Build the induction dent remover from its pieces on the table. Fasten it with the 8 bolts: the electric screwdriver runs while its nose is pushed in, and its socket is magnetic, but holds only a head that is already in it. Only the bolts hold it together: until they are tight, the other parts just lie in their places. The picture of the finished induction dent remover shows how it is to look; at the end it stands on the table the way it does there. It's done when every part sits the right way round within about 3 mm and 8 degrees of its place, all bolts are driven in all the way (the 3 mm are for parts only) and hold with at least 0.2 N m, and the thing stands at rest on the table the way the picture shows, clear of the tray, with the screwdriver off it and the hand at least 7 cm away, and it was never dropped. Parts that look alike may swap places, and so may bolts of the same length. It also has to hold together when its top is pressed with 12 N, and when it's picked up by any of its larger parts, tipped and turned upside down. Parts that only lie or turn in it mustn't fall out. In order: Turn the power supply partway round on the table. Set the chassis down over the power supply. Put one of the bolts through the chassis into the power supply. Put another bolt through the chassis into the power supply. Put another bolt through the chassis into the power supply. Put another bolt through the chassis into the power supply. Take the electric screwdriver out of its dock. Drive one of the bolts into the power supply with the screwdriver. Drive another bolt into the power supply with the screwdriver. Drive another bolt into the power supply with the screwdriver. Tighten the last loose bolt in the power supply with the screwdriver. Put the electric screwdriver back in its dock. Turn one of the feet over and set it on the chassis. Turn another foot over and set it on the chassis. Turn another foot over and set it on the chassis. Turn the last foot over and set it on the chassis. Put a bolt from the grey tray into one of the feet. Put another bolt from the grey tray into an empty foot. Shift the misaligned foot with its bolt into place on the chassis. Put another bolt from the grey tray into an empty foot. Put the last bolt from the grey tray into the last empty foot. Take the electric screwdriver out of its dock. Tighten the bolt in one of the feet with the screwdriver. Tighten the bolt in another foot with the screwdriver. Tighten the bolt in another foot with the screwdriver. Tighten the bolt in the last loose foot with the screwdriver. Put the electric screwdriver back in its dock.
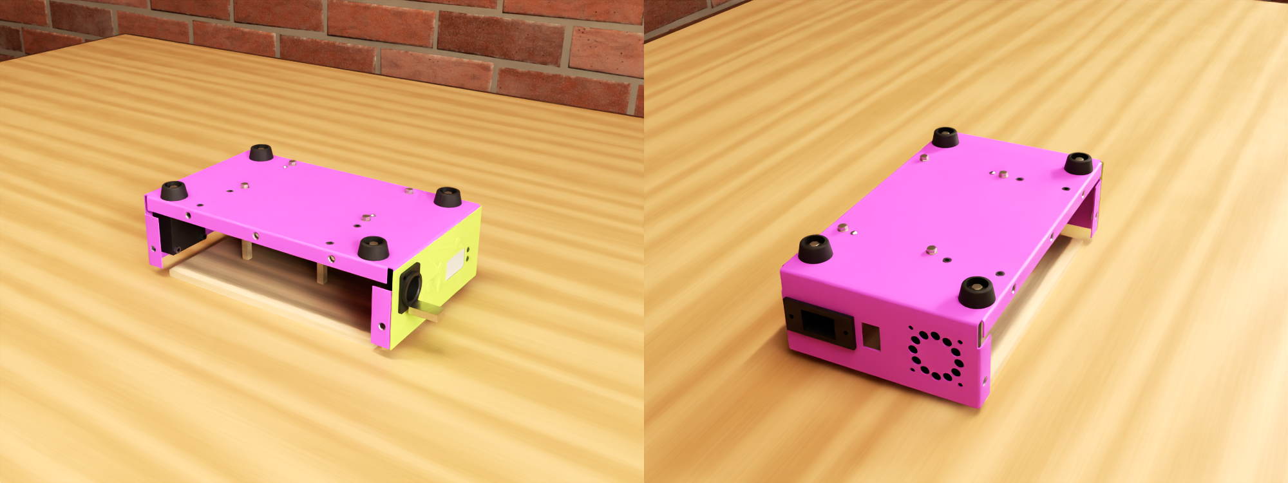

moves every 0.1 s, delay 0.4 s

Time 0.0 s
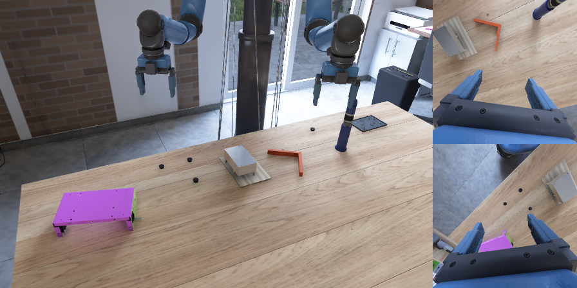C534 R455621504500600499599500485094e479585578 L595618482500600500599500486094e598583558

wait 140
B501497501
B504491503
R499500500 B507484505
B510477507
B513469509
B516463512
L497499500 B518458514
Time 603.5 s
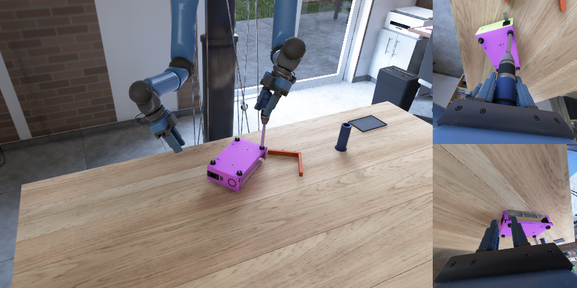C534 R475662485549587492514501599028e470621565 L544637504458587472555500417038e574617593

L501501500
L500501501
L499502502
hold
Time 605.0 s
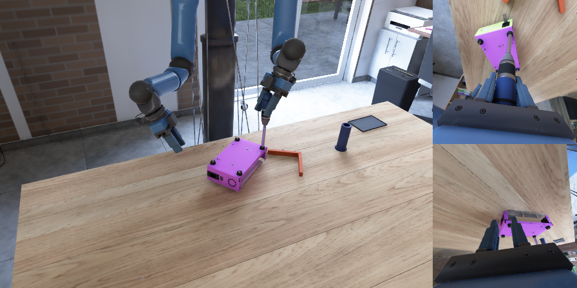C534 R475662485549587492514501599028e470621565 L544638504459587472555499417038e574618593

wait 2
L500504500
hold
L499504500
hold
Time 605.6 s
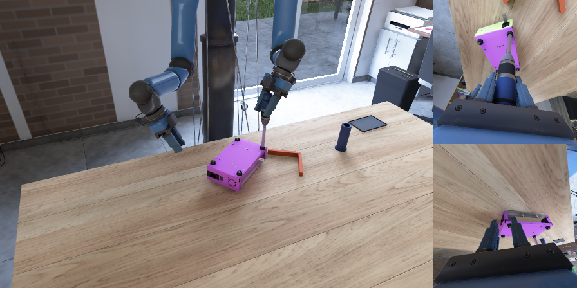C534 R475662485549587492514501599028e470621565 L544638504459587472555499417038e574618593

hold
hold
hold
hold
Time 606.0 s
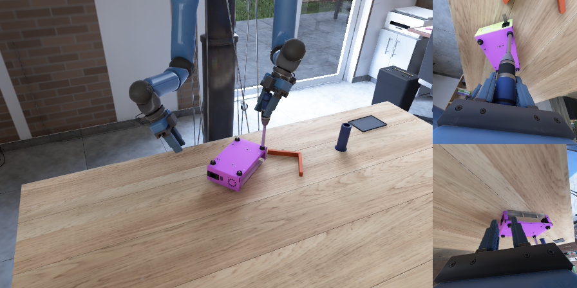C534 R475662485549587492514501599028e470621565 L544638504459587472555499417038e574618593

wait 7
L499505501
hold
hold
L500504500
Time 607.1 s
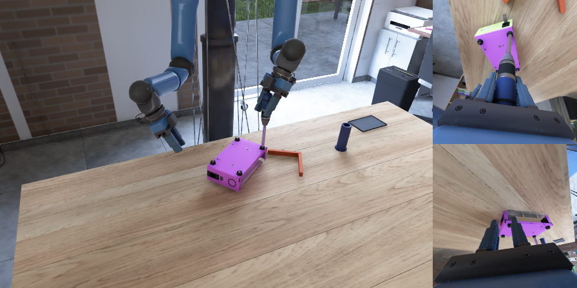C534 R475662485549587492514501599028e470621565 L544638504459587472555499417038e574618593

hold
hold
hold
hold
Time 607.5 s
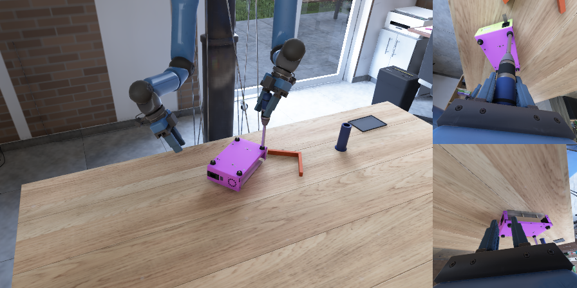C534 R475662485549587492514501599028e470621565 L544638504459587472555499416038e574618593

hold
hold
hold
hold
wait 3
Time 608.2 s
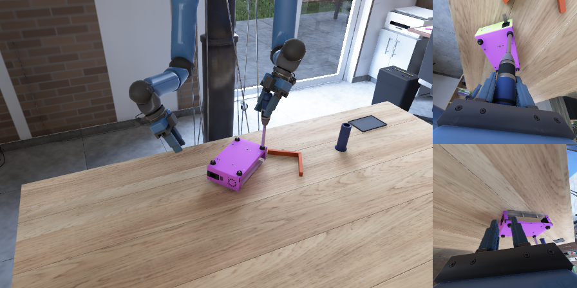C534 R475662485549587492514501599028e470621565 L544638504459587472555499416038e574618593

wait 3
L499504500
hold
L498503500
hold
L499504500
hold
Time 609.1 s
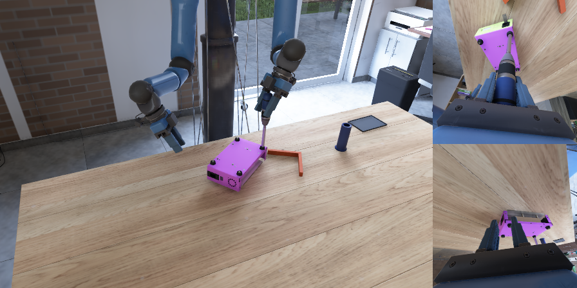C534 R475662485549587492514501599028e470621565 L544638504459587472555499417038e574618593

L499503501
hold
L499504501
L498504500
hold
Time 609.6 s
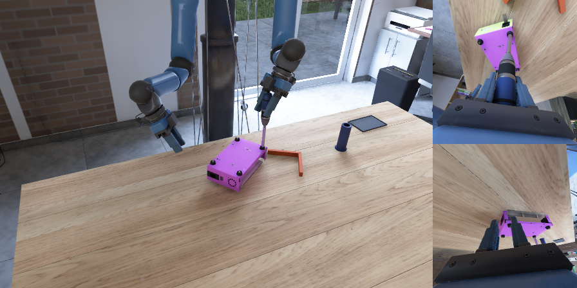C534 R475662485549587492514501599028e470621565 L544638504459587472555499417038e574618593

hold
L499504500
L499504499
hold
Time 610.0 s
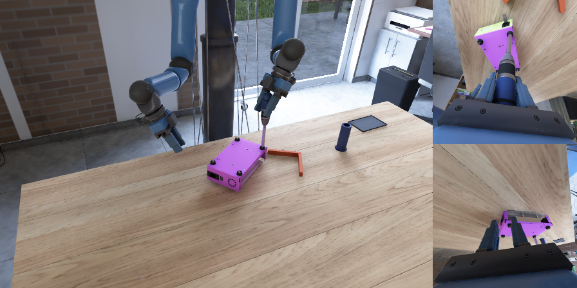C534 R475662485549587492514501599028e470621565 L544638504459587472555499417038e574618593

L500503500
hold
L500504501
hold
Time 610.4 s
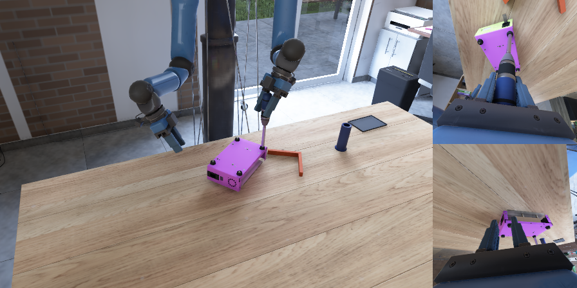C534 R475662485549587492514501599028e470621565 L544638504459587473555499417038e574618593

L499503501
L499503501
L498504501
hold
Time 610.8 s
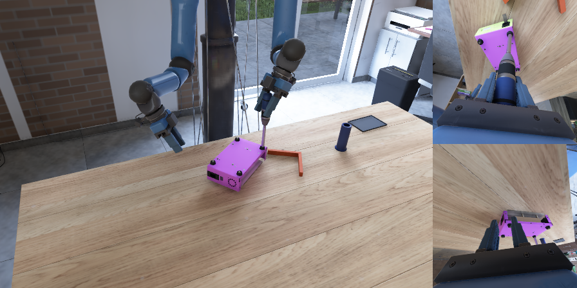C534 R475662485549587492514501599028e470621565 L544638504459587472555499417038e574618593

L498503500
hold
L499503499
L500503499
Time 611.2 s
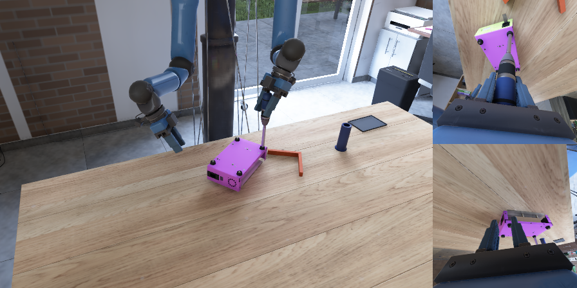C534 R475662485549587492514501599028e470621565 L544638504459587472555499417038e574618593

L501503499
hold
L500503501
hold
